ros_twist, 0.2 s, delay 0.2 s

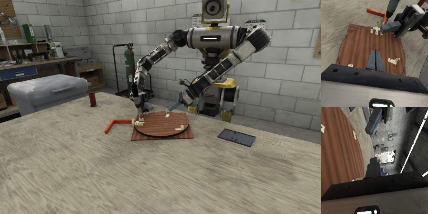R 489 -193 100, 52 86 0, 0 0 100, 0. L 460 -88 103, 35 -70 -62, -90 -44 -1, 2. Base. Camera 1280 328 481, -80 -47 -37, -49 87 -4

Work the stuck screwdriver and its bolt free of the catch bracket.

right_twist: {linear: {x: 0.000, y: 0.000, z: 0.000}, angular: {x: 0.00, y: 0.00, z: 0.00}}
right_gripper: {position: 0.000}
left_twist: {linear: {x: 0.000, y: 0.000, z: 0.000}, angular: {x: 0.00, y: 0.00, z: 0.00}}
left_gripper: {position: 0.000}
cmd_vel: {linear: {x: 0.000, y: 0.000}, angular: {z: 0.00}}
